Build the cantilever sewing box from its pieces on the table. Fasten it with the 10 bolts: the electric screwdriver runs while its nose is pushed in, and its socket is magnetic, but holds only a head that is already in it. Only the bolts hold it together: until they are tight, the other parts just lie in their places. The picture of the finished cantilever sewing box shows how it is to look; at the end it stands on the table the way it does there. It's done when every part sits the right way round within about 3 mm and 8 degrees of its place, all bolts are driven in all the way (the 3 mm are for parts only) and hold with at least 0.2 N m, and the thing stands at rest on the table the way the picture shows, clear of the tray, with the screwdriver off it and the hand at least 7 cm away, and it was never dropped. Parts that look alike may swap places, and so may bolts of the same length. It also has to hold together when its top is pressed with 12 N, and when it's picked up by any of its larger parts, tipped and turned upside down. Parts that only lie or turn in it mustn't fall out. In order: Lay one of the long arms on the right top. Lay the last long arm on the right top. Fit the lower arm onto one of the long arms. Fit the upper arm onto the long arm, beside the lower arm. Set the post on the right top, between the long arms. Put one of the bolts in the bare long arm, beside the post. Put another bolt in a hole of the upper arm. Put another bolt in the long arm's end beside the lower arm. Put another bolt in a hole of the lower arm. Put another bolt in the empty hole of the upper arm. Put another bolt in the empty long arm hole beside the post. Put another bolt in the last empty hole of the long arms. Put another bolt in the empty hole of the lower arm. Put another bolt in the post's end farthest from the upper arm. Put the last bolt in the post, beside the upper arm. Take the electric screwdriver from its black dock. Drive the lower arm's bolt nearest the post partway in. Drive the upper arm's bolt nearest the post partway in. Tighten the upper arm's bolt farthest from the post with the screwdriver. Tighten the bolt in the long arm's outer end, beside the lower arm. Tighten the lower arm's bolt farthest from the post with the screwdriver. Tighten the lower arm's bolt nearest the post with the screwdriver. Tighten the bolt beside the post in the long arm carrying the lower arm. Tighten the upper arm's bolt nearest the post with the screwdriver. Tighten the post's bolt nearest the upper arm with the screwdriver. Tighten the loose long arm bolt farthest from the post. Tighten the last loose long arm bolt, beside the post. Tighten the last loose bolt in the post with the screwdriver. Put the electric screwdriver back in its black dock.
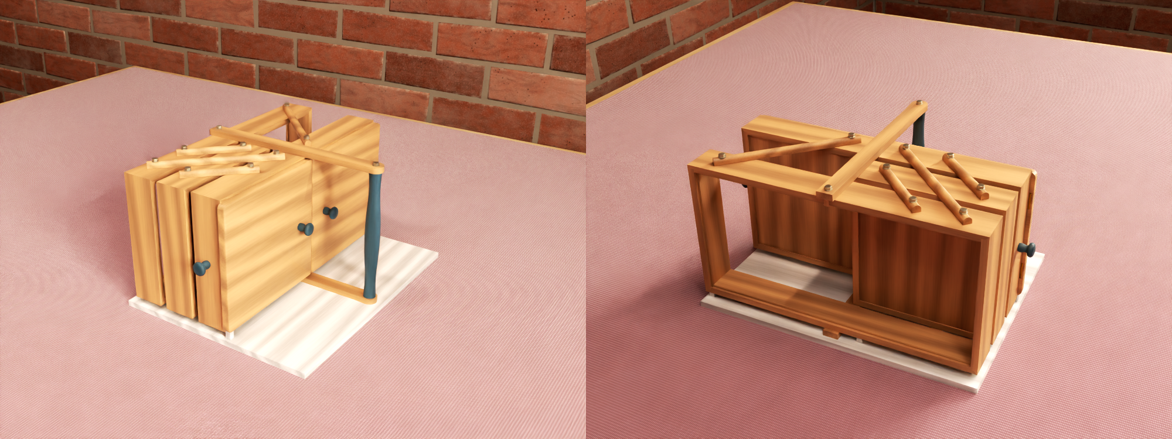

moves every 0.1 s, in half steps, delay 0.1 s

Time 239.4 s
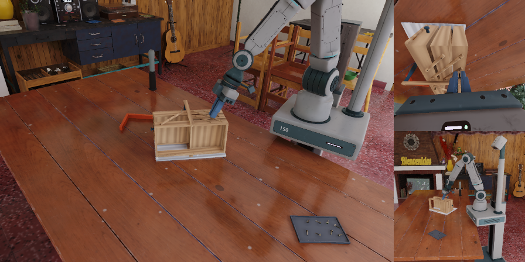C531 R519625485458590489527500404006e601506498

R500514500
R498512501
R500508500
R500506500
R500504500
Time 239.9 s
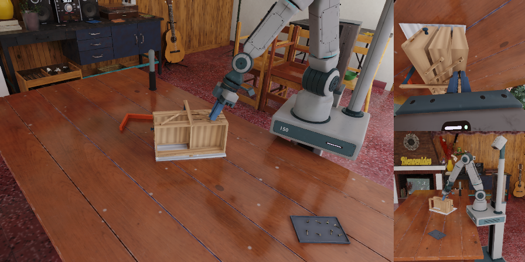C531 R519628485458590489527501404006e599506498

hold
hold
hold
hold
hold
